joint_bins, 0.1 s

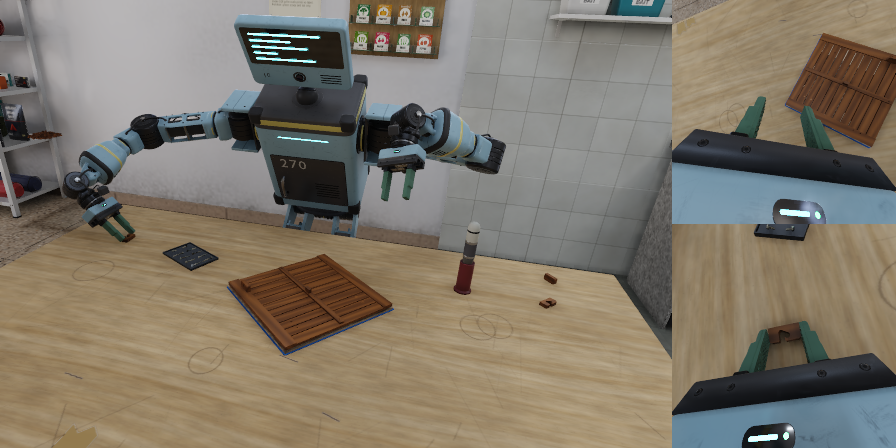R joints 98 77 -92 66 -41 82 -116, 432 -509 19, -3 70 -71, 100 4 0, 43. L joints 110 75 -55 131 72 -87 -157, 491 339 282, 65 -1 -76, -38 -87 -32, 50. Torso joints 358. Base. Camera 1498 411 646, -89 -19 -41, -23 97 4

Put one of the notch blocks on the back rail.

129 129 129 130 127 129 130 78 128 128 128 128 128 128 128 116 128 128 128 128
